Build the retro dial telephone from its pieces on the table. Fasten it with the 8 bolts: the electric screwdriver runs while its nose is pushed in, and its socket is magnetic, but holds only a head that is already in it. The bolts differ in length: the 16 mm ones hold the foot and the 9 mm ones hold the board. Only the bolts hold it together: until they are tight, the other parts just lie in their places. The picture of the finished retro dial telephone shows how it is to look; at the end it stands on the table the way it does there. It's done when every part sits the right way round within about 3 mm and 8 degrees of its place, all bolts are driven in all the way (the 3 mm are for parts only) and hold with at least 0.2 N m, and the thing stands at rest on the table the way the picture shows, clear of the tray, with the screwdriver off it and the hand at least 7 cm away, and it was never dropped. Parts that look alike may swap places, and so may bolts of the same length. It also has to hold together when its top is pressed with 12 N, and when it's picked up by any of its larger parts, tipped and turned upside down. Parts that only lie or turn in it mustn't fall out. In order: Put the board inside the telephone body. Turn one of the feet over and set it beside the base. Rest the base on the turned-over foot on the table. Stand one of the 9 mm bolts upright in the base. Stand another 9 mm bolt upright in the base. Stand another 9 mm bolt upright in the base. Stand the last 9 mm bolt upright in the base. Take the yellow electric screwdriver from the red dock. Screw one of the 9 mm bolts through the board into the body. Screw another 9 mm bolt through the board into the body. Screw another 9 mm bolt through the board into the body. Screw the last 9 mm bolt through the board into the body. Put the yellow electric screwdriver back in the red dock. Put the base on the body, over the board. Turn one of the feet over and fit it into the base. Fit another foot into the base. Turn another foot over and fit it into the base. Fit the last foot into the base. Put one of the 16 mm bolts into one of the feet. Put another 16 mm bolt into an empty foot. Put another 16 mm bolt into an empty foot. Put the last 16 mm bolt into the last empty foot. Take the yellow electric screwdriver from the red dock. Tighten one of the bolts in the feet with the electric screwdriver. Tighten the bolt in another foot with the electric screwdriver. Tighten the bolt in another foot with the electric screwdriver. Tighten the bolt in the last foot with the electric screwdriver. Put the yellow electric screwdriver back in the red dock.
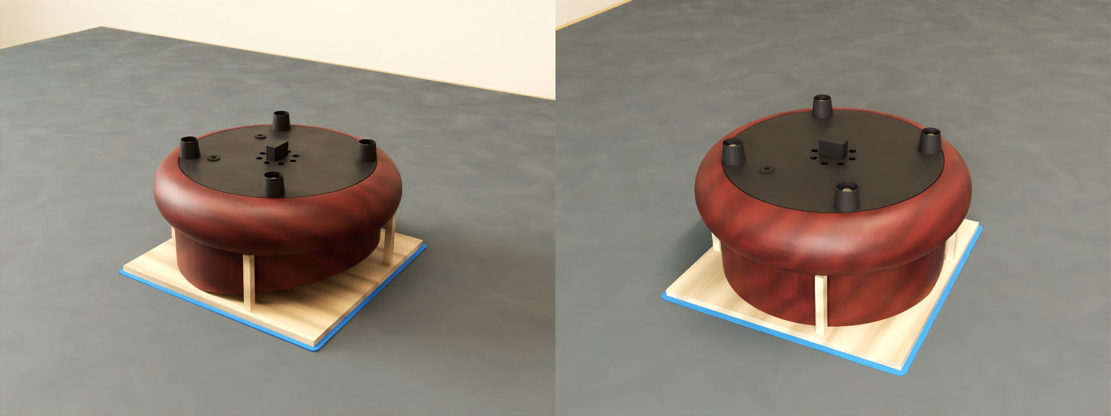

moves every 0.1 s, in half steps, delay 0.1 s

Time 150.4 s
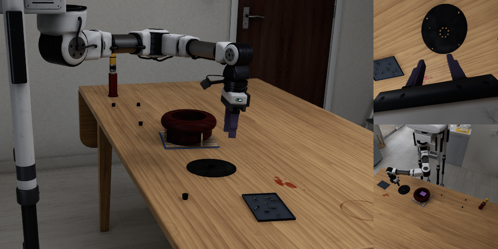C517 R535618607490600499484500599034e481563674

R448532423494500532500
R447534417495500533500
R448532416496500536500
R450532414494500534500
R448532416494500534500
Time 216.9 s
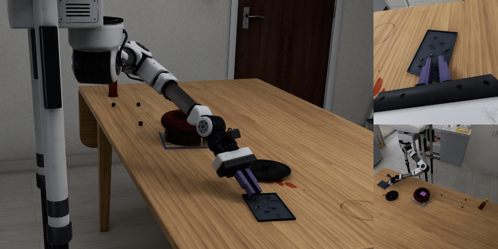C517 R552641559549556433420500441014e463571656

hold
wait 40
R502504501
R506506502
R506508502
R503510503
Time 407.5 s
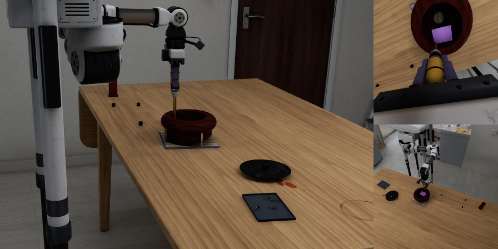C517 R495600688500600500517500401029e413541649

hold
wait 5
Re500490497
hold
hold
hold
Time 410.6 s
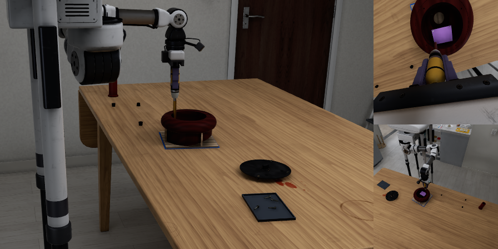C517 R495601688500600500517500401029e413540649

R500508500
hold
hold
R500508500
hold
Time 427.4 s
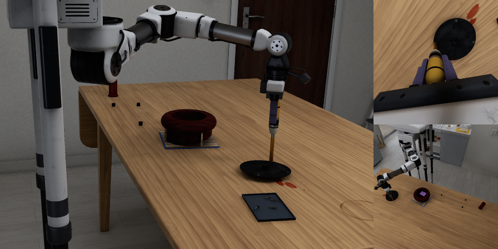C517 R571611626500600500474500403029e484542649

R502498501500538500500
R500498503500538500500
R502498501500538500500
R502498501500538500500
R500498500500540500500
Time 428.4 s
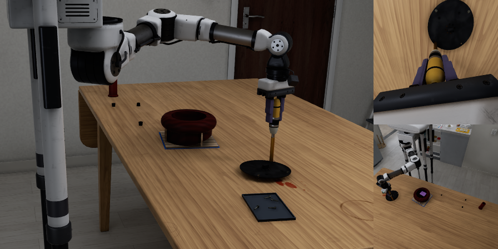C517 R571611626500600501415500448029e484545650

R502498501500538500500
R504498501500540500500
R503500500500540500500
R501500498500532500500
R500498500500516500500
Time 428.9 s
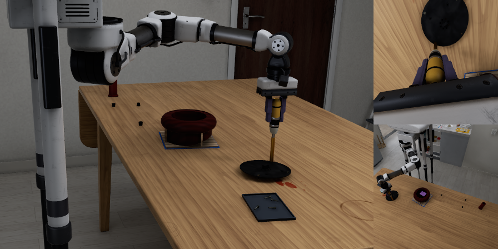C517 R572611626500600501402500481029e485546650

hold
hold
R500500500500500500500
hold
hold
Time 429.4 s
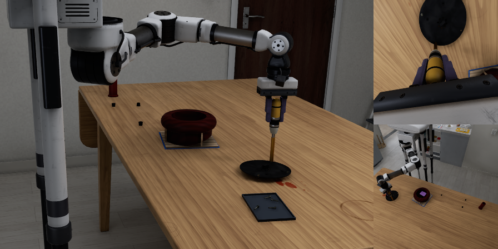C517 R572611627500600501401500486029e485546650

hold
hold
hold
R500492500
R500486500
R499480502
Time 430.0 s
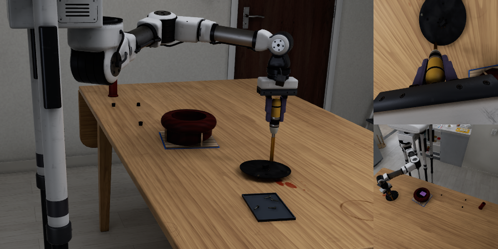C517 R572610626500600501401500486029e485545650

R499478504
R499480510
R498484514
R498490511
hold
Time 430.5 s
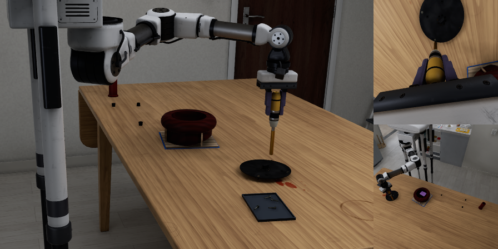C517 R572606629500600501401500486029e484543650

hold
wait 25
R501500498
R502504494
R502510491
R501512490
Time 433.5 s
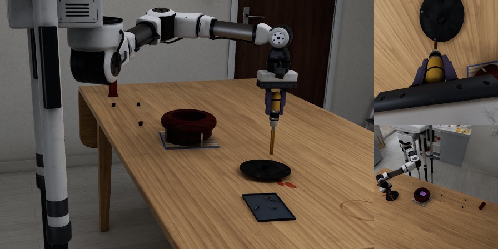C517 R572607628500600501401500486029e484544650

R501512490
R501510493
R500508497
hold
hold
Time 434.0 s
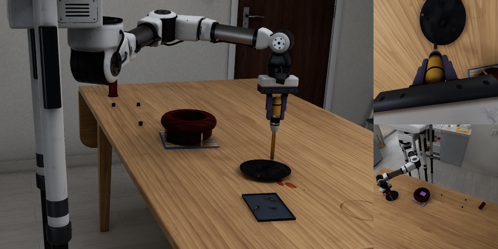C517 R572610626500600501401500486029e485545649

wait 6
R500500500
R500502500
R500504500498490499500
R498504499498476499500
R498502499500464500500
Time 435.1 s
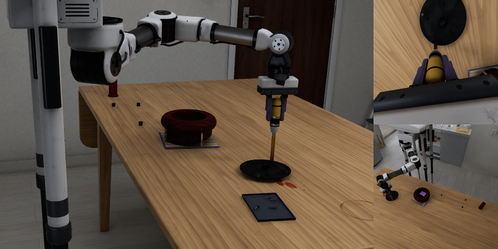C517 R572610627501600500402501480029e484546650

R498502499500462500500
R498500499500462500500
R497498500500460500500
R497498500500460500500
R498498499500462500500
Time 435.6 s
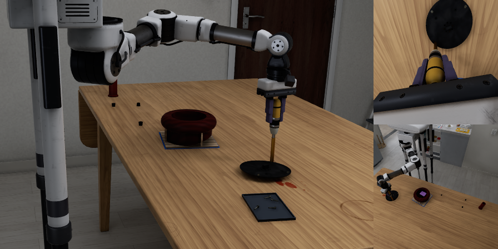C517 R572611626500600500415501447029e484544650

R500498500500462500500
R500498500500462500500
R498500499500462500500
R500500497500460500500
R498500499500460500500
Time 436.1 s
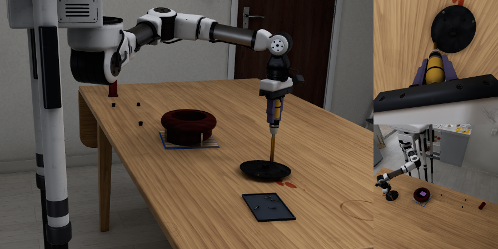C517 R572611626500600501439501421029e484543649

R498498499500462500500
R498498499500462500500
R498498499500462500500
R501498498500462500500
R501496498500462500500e500500500
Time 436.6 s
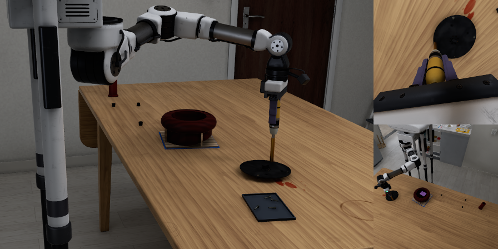C517 R571611626500600500471500404029e484541649

R501498498500460500500
R498500499500460500500
R498498499500462500500
R498498499500462500500
R498498499500472500500
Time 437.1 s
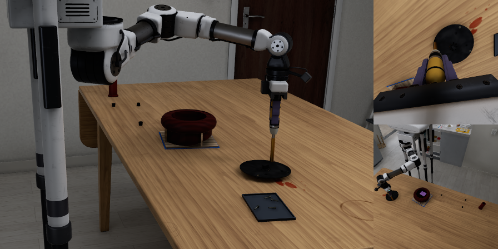C517 R571611625500600500507500400029e484541649

hold
R500498500
R500498500500500500500
hold
hold
hold
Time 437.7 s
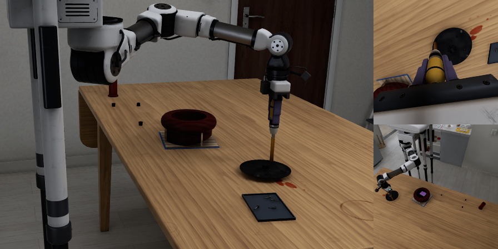C517 R571611625500600500516500401029e484540649

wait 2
R500498500
R500492500
R500486500
R497480500
R493480499
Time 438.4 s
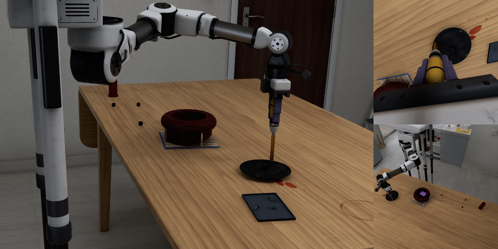C517 R571609625500600500516500401029e484539649

R487482500
R486486498
R490490499
R496496499
hold
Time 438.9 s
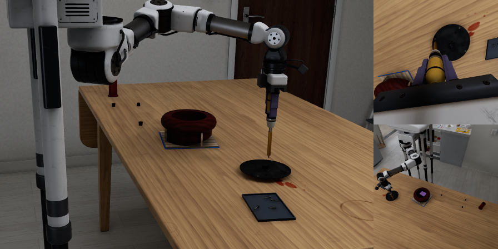C517 R569606625500600500516500401029e482537649

hold
hold
hold
hold
hold
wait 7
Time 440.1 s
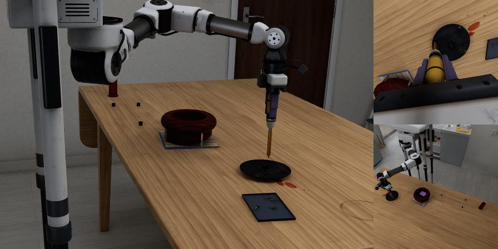C517 R569606625500600500516500401029e482537649

hold
hold
hold
hold
hold
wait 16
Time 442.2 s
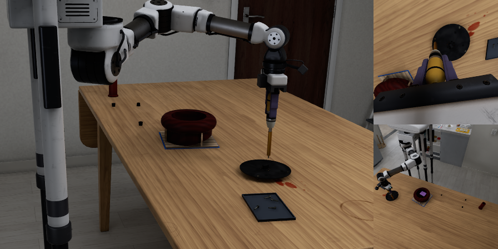C517 R569606625500600500516500401029e482537649

hold
R497494503
R491486508
R480472517
R468458528
R458444540
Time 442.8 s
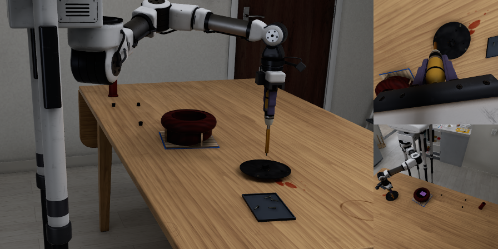C517 R567603627500600500516500401029e479536650

R448436548
R440440554
R433448559
R431460562
R431472562
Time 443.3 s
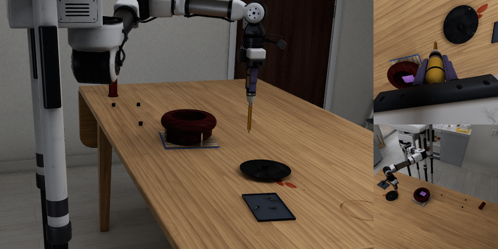C517 R550587641500600500516500401029e458528653

R428484565
R424494567
R421500567
R423500568
R426500568
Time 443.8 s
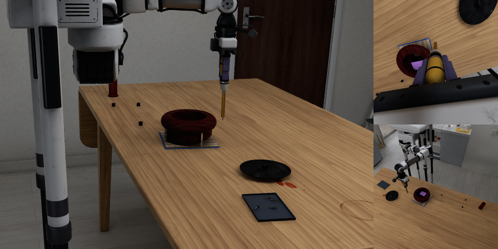C517 R530585659500600500516500401029e438529653

R427502569
R428506568
R428512565
R444526549
R466544527
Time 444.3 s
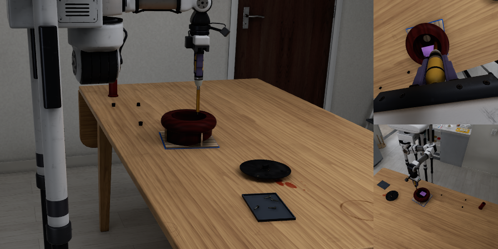C517 R511587676500600500516500401029e423533651

R487546509
R497534503
R503516500
R501506498
hold
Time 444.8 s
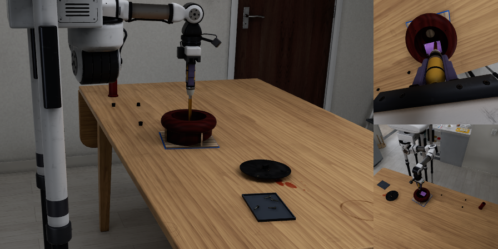C517 R508596678500600500516500401029e421536652

hold
hold
hold
hold
hold
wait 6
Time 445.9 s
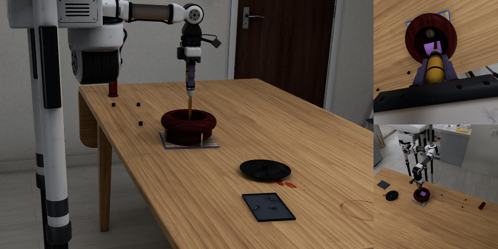C517 R508596678500600500516500401029e421536652

hold
hold
hold
hold
hold
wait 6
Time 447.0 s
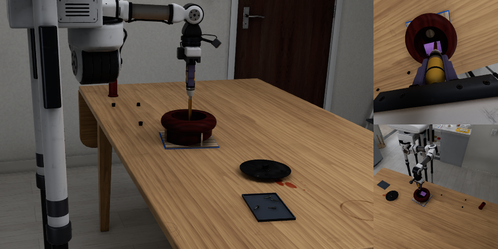C517 R508596678500600500516500401029e421536652

hold
hold
hold
hold
hold
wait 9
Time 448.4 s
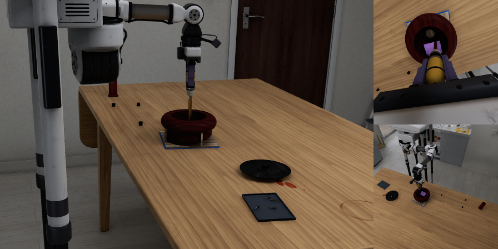C517 R508596678500600500516500401029e421536652

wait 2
R500500494
R499502489
R500504484
R499506483
R499506489
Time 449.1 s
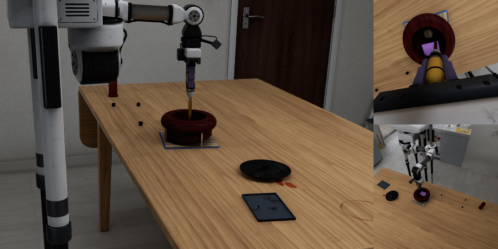C517 R508597675500600500516500401029e421536651

R500504494
R501502498
hold
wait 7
R497500500
hold
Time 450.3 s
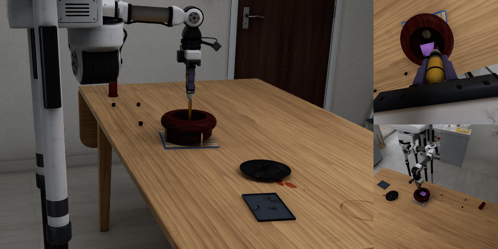C517 R508598675500600500516500401029e420537651

hold
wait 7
R503496500
hold
hold
hold
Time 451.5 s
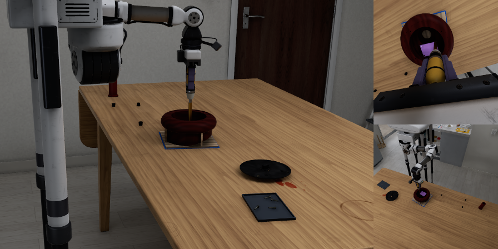C517 R508598675500600500516500401029e421537651

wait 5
R500500500
R500502500
R499504502
R497504500
R500498500
hold
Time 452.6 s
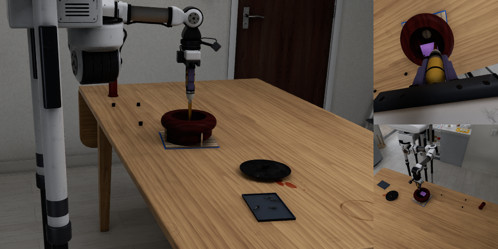C517 R508598675500600500516500401029e420537651

hold
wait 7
R498498499
R498496499
R498496499
hold
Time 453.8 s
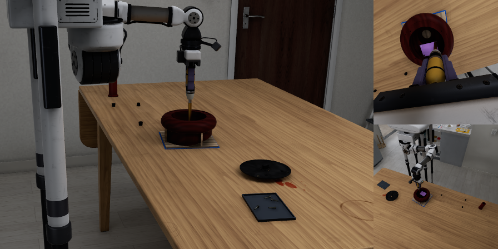C517 R508598675500600500516500401029e420537651

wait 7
R500500500
R500504500
R500506500
R500506500
R500506500
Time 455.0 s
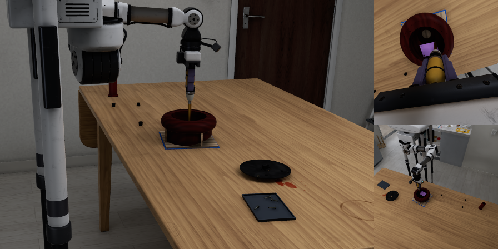C517 R508599675500600500516500401029e420537651

R500504500
R500498500
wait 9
R500500500
hold
R500502500
hold
hold
R502502501
hold
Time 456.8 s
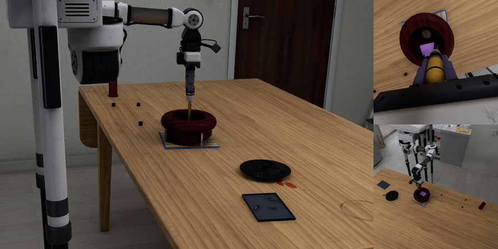C517 R508600675500600500516500401029e420538652

R502500501
R501500498501500498500
hold
hold
R502500501
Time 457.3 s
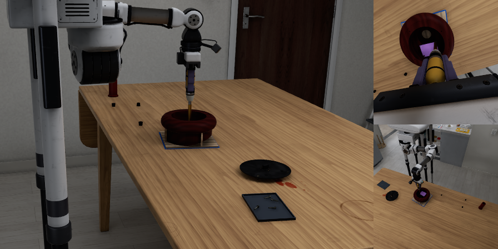C517 R508600675499600501516501401029e420537651

hold
hold
Re500492497
hold
hold
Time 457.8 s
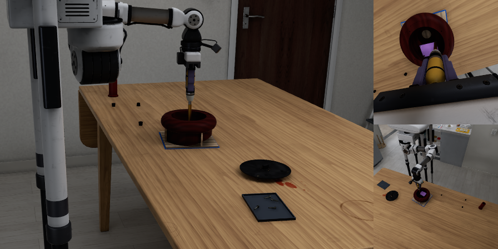C517 R508600675499600500516500401029e421536651

hold
hold
R500500500
R497502500
R497504500
R499508502
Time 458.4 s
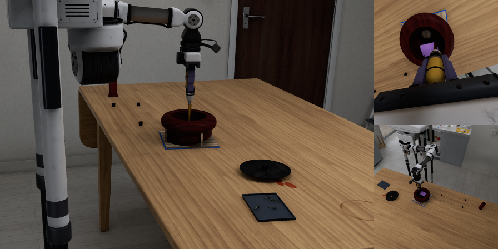C517 R508600675500600501516501401029e420536651

R500510500
R500510500
hold
R500508500
hold
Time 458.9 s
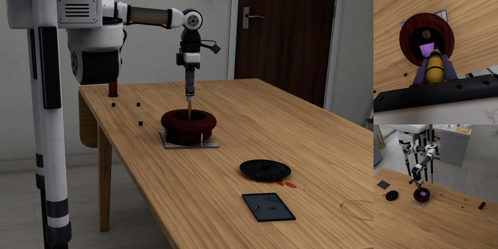C517 R508600675500600501516501401029e420537651

R498508499
hold
hold
R499508502
hold
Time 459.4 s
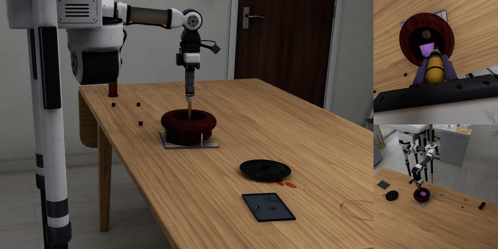C517 R508601675500600501516501401029e420537651

hold
R498508499
hold
hold
hold
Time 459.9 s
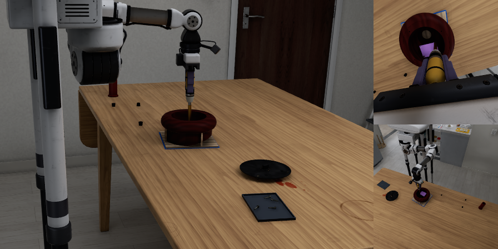C517 R507601675501600501516501401029e420537651

hold
R499508502
hold
hold
R500510500
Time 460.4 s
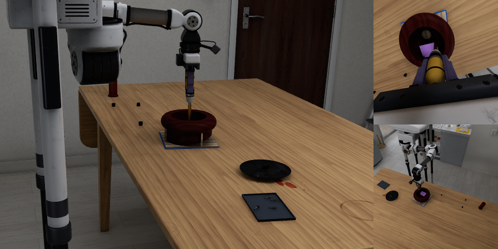C517 R508601675501600501516501401029e420537651

hold
hold
hold
R498508499
hold
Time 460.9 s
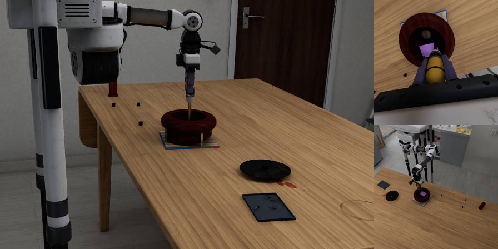C517 R508601675500600501516501401029e420537651

hold
hold
hold
R500508500
hold
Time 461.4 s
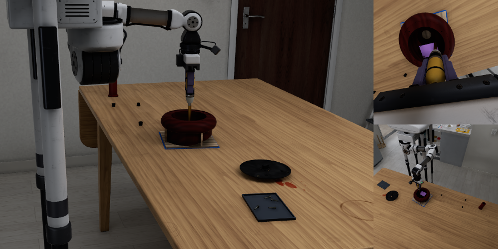C517 R508601675500600501516501401029e420537651

hold
hold
hold
R497508500
hold
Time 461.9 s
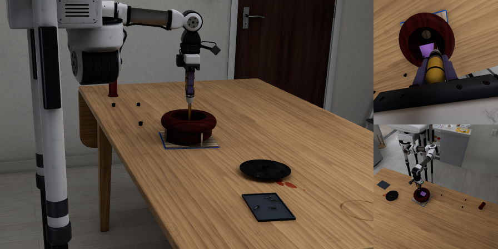C517 R508601675500600501516501401029e420537651

hold
hold
R498510499
hold
hold
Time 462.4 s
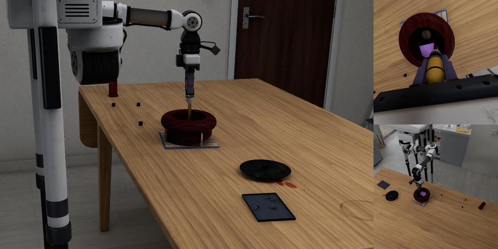C517 R508602675501600501516501401029e420537651

hold
hold
hold
R498510499
hold
R499510502
R499510502
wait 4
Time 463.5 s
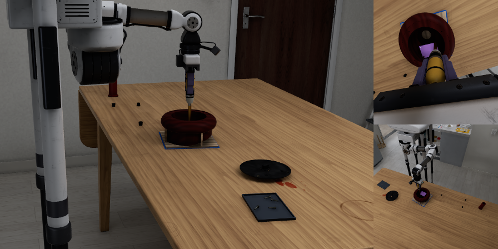C517 R508602675501600501516501401029e420537651

hold
hold
hold
hold
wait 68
R497504500
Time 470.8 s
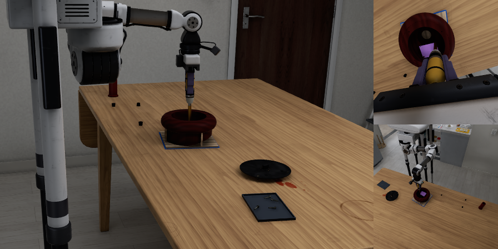C517 R508602675501600501516501401029e420537651

R497498500
R497490500
R497482500
R500464500
R503450497
